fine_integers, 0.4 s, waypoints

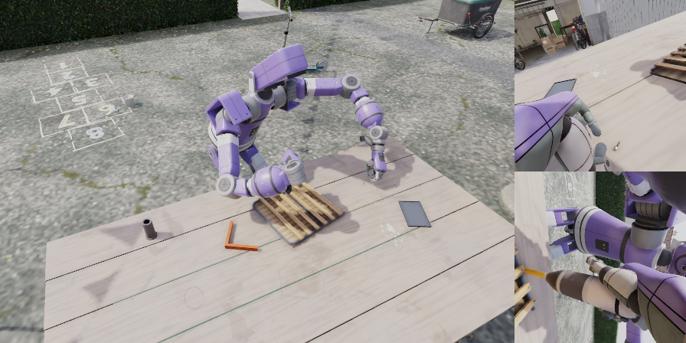R 397 -73 189, -3 84 -54, -99 7 15, 0, tips 72 92 79, 21 34 81, 4 36 71, -12 43 47. L 594 229 28, -15 -27 -95, -88 47 0, 4, tips 18 -33 106, 18 -61 108, 6 -44 75, -10 -40 66. Base. Camera 1062 -961 1063, -55 53 -64, 70 72 -1
39730,-7316,18948,-15142,17658,9940,0,7168,9229,7853,2107,3354,8112,449,3605,7096,-1213,4259,4697,59368,22924,2838,14730,-24568,2298,440,1767,-3307,10644,1825,-6120,10791,632,-4374,7459,-998,-4028,6624,0,0,0

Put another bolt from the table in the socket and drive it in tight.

35019,-5375,22145,-16452,16462,6206,0,6461,9543,8065,2130,3307,7505,549,3737,6422,-1234,4563,4732,59324,22944,2840,14730,-24569,2307,361,1769,-3314,10644,1792,-6135,10783,627,-4300,7415,-999,-4021,6599,0,0,0
